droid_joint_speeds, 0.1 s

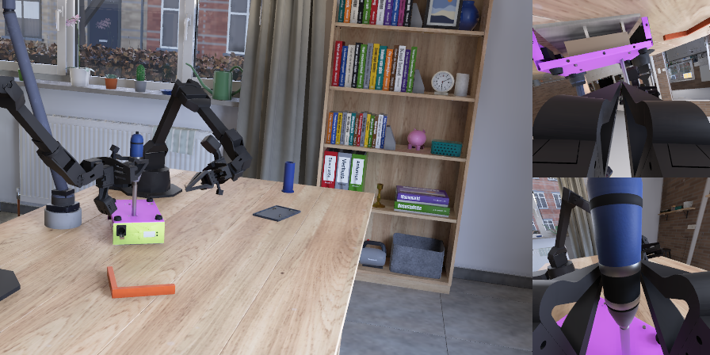R joints 68 4 135 1 -52 -1, 241 -23 971, 38 92 7, 92 -39 0, 34. L joints 29 30 94 71 87 35, 336 97 888, -57 -76 -30, 69 -65 33, 2. Camera 897 -1465 1298, -21 95 -22, 97 23 7

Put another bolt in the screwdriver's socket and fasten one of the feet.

[0.00, 0.00, 0.00, 0.00, 0.00, 0.00, 0.55, 0.17, 0.00, 0.23, 0.55, 0.05, 0.61, 1.00]
